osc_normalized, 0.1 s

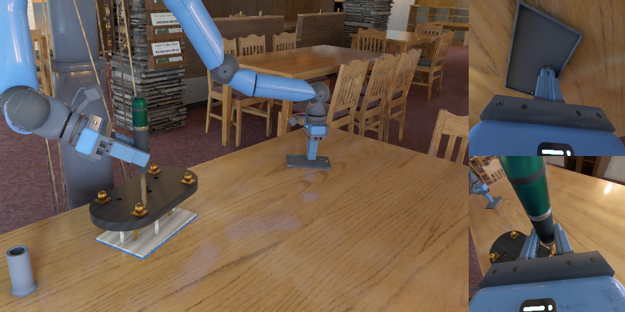R 543 -81 241, 38 81 -45, 91 -42 0, 30. L 346 633 15, 1 0 -100, -88 48 -1, 2. Base. Camera 1291 -403 573, -74 55 -38, 58 81 3

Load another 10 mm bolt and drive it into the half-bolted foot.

[-0.011, 0.010, -0.008, 0.000, 0.000, 0.000, 1.00, 0.000, 0.000, 0.000, 0.000, 0.000, 0.000, 1.00, 0.000, 0.000, 0.000]
